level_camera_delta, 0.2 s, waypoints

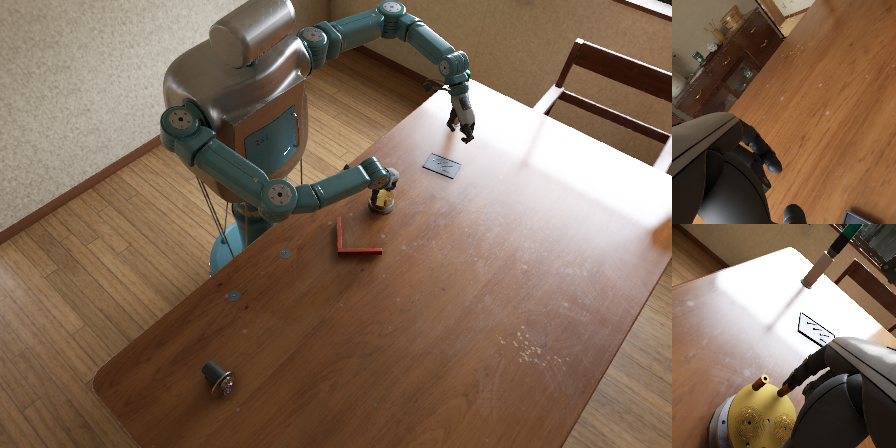R 158 1212 1063, -5 100 4, 69 1 72, 50, tips 15 2 124, 15 90 125, 6 45 63. L 391 1099 1202, 0 100 0, -48 0 87, 22, tips 17 -21 106, 17 -73 108, 6 -43 74. Base. Camera 2031, 1 79 61, 100 -1 0

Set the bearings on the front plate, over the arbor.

R499502499500500501485t501508501i501492500m500500500 L500500500500500500501t500501500i500500500m500500500
